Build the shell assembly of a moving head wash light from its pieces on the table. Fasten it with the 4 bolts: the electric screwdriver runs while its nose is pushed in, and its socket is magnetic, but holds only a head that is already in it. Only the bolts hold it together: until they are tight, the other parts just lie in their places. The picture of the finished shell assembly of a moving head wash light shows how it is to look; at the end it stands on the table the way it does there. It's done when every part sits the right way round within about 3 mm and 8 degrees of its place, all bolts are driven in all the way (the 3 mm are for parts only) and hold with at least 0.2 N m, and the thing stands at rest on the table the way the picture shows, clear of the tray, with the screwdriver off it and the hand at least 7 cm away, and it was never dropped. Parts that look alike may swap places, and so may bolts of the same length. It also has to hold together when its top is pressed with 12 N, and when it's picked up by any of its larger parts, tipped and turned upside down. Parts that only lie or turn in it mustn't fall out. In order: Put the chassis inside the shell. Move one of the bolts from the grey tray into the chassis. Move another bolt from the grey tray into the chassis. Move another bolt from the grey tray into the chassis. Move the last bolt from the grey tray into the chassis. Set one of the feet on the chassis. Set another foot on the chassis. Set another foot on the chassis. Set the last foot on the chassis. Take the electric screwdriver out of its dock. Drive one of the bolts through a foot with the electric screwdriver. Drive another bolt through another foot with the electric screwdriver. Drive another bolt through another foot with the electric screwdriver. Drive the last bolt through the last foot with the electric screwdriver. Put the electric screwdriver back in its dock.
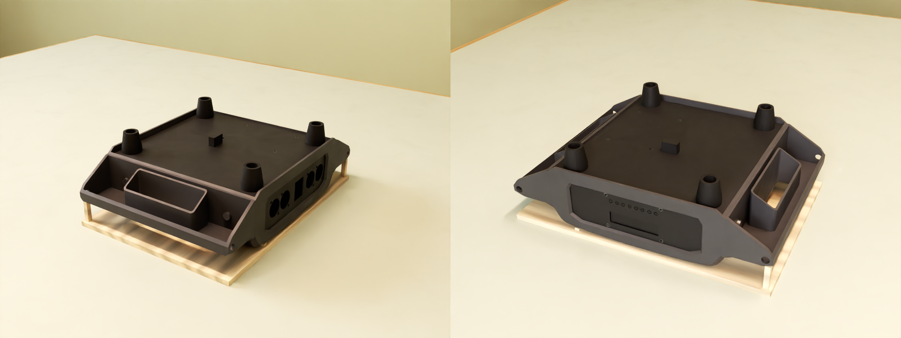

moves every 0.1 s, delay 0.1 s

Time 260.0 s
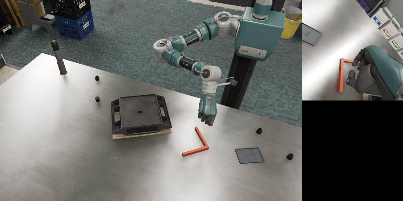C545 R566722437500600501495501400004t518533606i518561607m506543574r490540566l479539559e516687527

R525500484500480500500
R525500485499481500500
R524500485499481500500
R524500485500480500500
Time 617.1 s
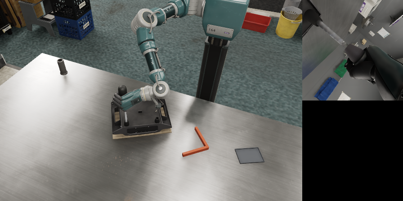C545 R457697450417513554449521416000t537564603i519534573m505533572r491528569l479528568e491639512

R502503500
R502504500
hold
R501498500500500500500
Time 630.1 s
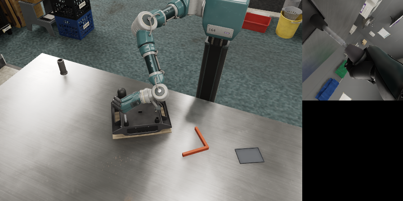C545 R456700450417514553450521416000t537563603i519534573m505533572r491528569l479528568e491642512

hold
hold
Rr498512482
Rm501509484
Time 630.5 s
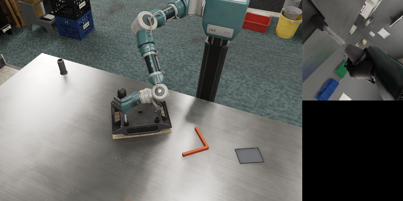C545 R456701450416514553450521416000t537563603i519534573m505533572r491528569l479528568e491642512

hold
hold
Rr499512482
Rl498513480
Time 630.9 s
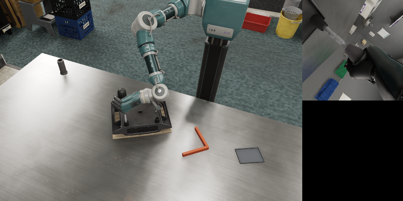C545 R456701450416514553450521416000t537563603i519534573m506533572r491528569l479528568e491642512

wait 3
Rm500509484
hold
hold
R501503501
hold
Re500510500
hold
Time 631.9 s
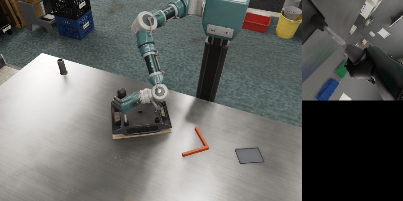C545 R456701450417514553450521416000t537563603i519534573m506533572r491528569l479528568e491643512

hold
Rr499512482
hold
hold
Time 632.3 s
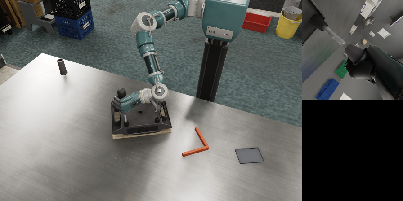C545 R456701450417514553450521416000t537563603i519534573m506533572r491528569l479528568e490644513

hold
hold
hold
hold
Rl499513479
hold
Rm500509484
hold
hold
hold
Rl499513480
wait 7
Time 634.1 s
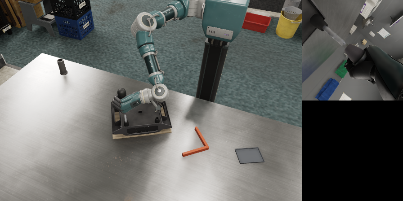C545 R456701450417514554450521416000t537563603i519534573m506533572r491528569l479528568e490644512

hold
Rl498513480
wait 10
R502502502l499513480
R502498502
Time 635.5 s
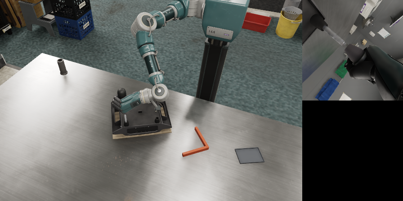C545 R456701450417514554450521416000t537563603i519534573m505533572r491528569l479528568e490644512

R501491501e503493497
R501482501e503484496
R502471501m499509484r499512481e502476497
R502465502e501470498
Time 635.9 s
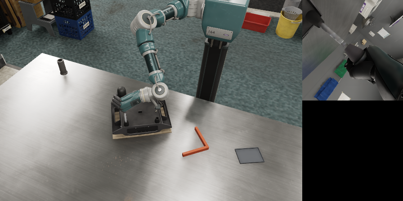C545 R456696450417512554449521416000t537563603i519534573m506533572r491528569l479528568e491641512

R501466502e501470497
R501466501e501469497
R502467500e501470497
R502471500e500474497
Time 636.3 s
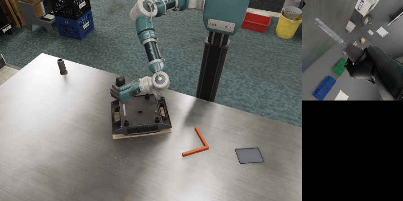C545 R456682451417512554449521416000t537563603i519534573m505533572r491528569l479528568e491627513

R502477501m500509484e499480497
R502483501
Rl498513480
hold
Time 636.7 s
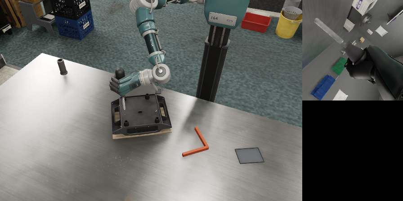C545 R456674450416512554449521416000t537563603i520534573m505533572r491528569l479528568e491617512

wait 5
R501498501
hold
hold
Rm500509484
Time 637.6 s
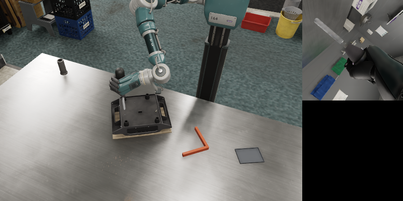C545 R456674450416512554449521416000t537563603i520534573m505533572r491528569l479528568e491617513

hold
hold
Rl499513480
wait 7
R502500500500499499500
R503501499501496497500l498513480e495506504
R504504497502492495500
R503506496502489493500e487505512
R504506495503486491500e484507516
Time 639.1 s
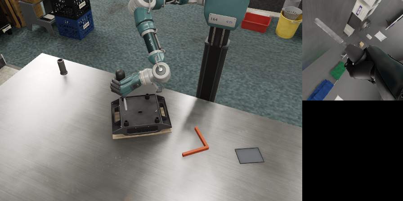C545 R456675449413514547457525413000t537563603i520534573m505533572r491528569l479528568e489618515

R504509495504485490500
R504510494504484490500m501509484
R504508492504484490500
R506510492504483490500
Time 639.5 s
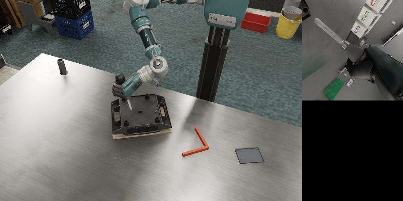C545 R457680445407523529480535408000t537563603i520534573m506533572r491528569l479528568e483619521

R507510491504483490500
R508510492504484490500
R509511493504484489500m500509484
R510511493504484489500
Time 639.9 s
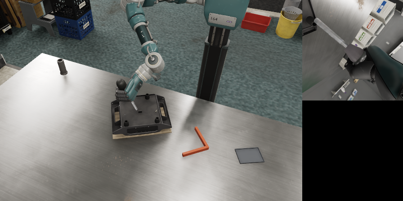C545 R460685441407534509507542410000t537563603i520534573m506533572r492528569l479528568e479619527

R510511493504484490500
R512512492504483490500
R513513492504484489500
R514513492504484489500m499509484
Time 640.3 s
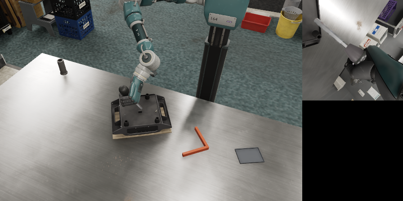C545 R464692437412547490534545417000t537563603i520534573m506533572r492528569l479528568e476620531

R515512493504484490500r498512482e500499500
R517512494505484490500
R519511493505483490500l499513480
R520513494505483489500
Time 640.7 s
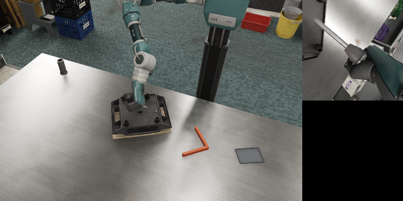C545 R471699432425561473560544434000t537563603i519534573m505533572r491528569l479528568e476620531

R520515495505484489500
R521514495504484490500
R523513495504484490500
R524513495504484490500
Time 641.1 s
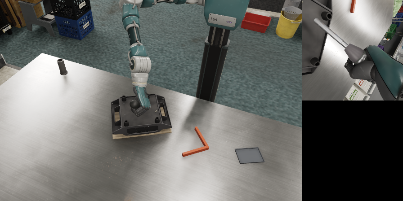C545 R479705430440571463577539450000t537563603i519534573m505533572r491528569l479528568e477622530

R526514496505483490500m500509484
R527514497505483490500
R527514497505484490500
R522519497504486492500
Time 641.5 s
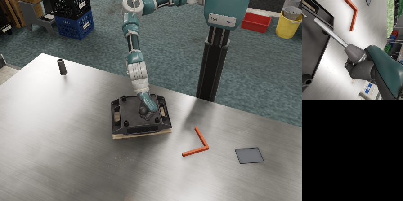C545 R490711427460581457591530472000t537563603i519534573m505533572r491528569l479528568e478632528

R516523498503489493500e514525486
R509521499502494496500
R505513500r499512482l498513481
R503506502501499500500
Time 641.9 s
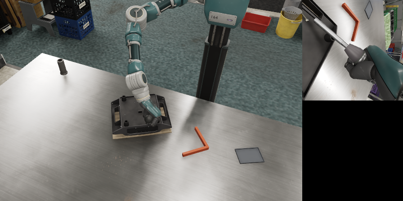C545 R495721426472585456596524485000t537563603i519534573m505533572r491528569l479528568e482641524

hold
hold
R502498501
hold
hold
hold
Rm501509484l499513480
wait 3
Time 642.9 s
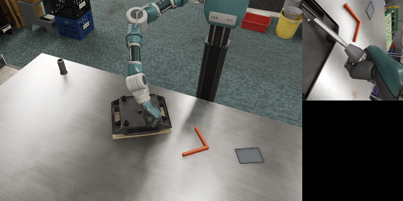C545 R495722426472585456596524486000t537563603i519534573m505533572r491528569l479528568e483643523

hold
Rm500509484
hold
Rl498513480
hold
hold
hold
hold
hold
Rm499509484
hold
hold
hold
hold
hold
Rm500509484
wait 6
R501498501l499513480
R498500500r499512481
R496501500
R497503501501500500500
R500503502
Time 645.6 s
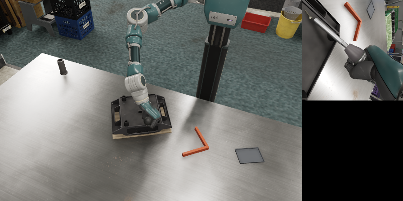C545 R494723426472585456596524486000t537563603i520534573m505533572r491528569l479528568e483643523

R502503502
R502501502m501509484
R502501502
R502501503
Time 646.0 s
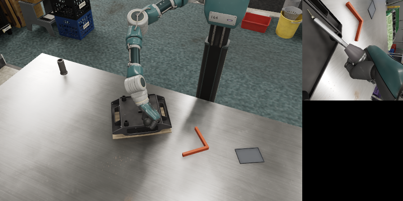C545 R494724426472586456596524486000t537563603i520534573m506533572r491528569l479528568e484645523

hold
R502498504l498513480
R502498508m500509484
R502498511
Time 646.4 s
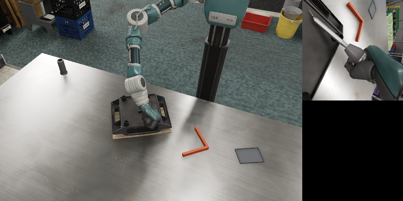C545 R494725428472586456596524486000t537563603i520534573m506533572r491528569l479528568e483645524

R502498512
R503497512
R504497512
R504498512r499512482
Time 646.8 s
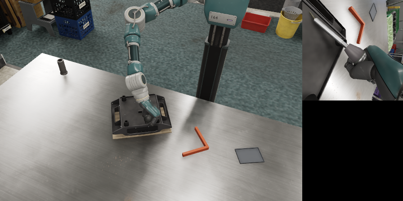C545 R494725432472586456596524486000t537563603i520534573m506533572r491528569l479528568e480644527

R503498511
R503498511m499509484
R503498511e496496506
R502498511
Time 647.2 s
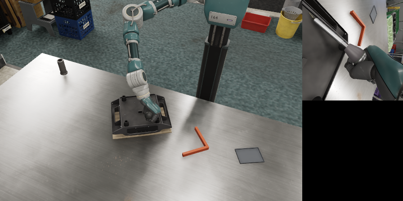C545 R495725436472585456596524486000t537563603i520534573m505533572r491528569l479528568e478643531

R502498511
R501499512
R500499511501500499500
R500500510503500499500
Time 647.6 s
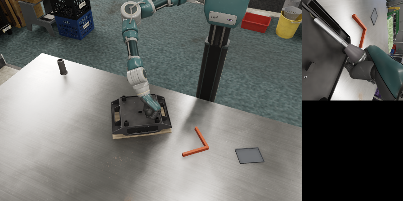C545 R495725441472586456596524486000t537563603i520534573m505533572r491528569l479528568e476641534

R500505510507500499500m500509484l499513479
R500509509509500498500
R500507509507500498500
R500503509504500499500
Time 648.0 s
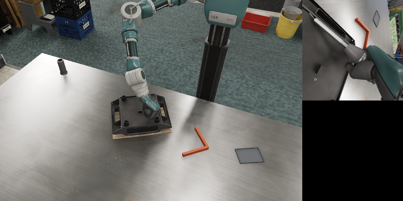C545 R494728445474590464597523488000t537563603i520534573m505533572r491528569l479528567e476642534

R500500511503500500500r498512482
R501500512
R501500511501500500500l498513480
R501499510e497497505
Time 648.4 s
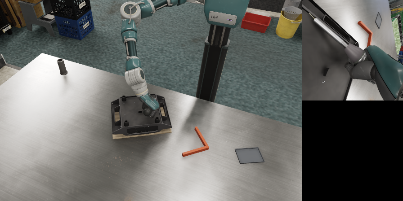C545 R494729449474591467597523489000t537563603i519534573m505533572r491528569l479528567e475642536

R501499510
R500498511
R500499512r499512482
R500498510
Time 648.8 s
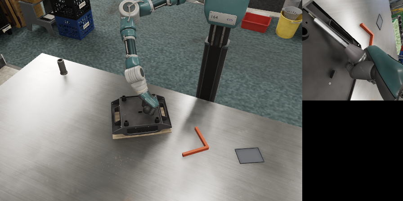C545 R493730454474591467597523489000t537563603i519534573m505533572r491528569l479528567e473641540

R501498507
R501498504501501500500m501509484
R500498503502502503500
R498498503502504507500
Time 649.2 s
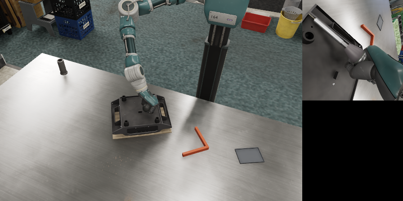C545 R493730455474591468596524488000t537563603i520534573m506533572r491528569l479528567e472640541

R497496503502506512500
R496495504503508516500e503477486
R496495505504509517500
R495495505504509517500i501509483m500509484
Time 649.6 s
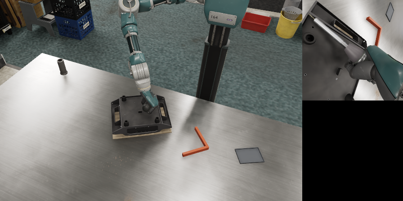C545 R490729456455586475589541480000t537563603i520534573m506533572r491528569l479528567e473634538

R495495505504509517500e507492486
R496495505504509517500
R497494505504510517500l499513480
R497494504504510518500e509504484
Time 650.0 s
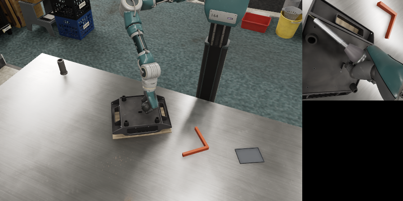C545 R486727458433573487573562472000t536563603i519534573m506533572r491528569l479528567e476629532

R498493504504509518500t497503499e509509486
R498492505504509517500
R498491506504509517500t497504498m499509484
R500494506504509517500t497504498i502509482
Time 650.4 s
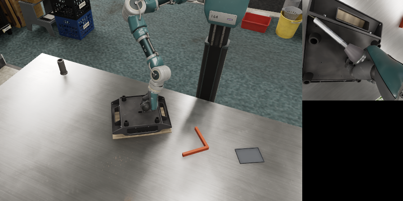C545 R484724460416555501551579467000t536564603i519534573m506533572r491528569l479528567e480630525

R500494504504510517500t498503498
R500493504504510517500t498502499e516514482
R500492504505509517500t499502499
R500493505505509517500
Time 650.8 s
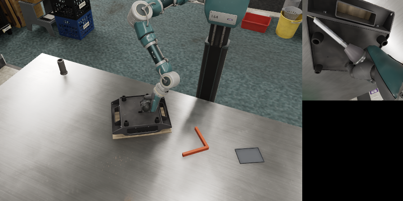C545 R483720462407532516525591466000t536564603i519534573m505533572r491528569l479528567e486632517

R502492504504509517500
R503492504503509516500t498502499
R503494503502506511500m500509484
R502496502501503506500
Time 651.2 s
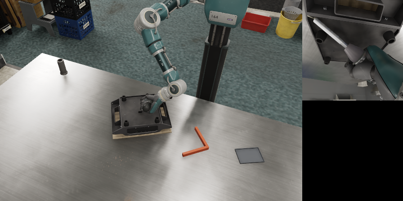C545 R482717464405507530497595470000t536563603i519534573m505533572r491528569l479528567e496637509

R501496501i503509482
R501496499500501500500
R502495496l498513480
R503495494
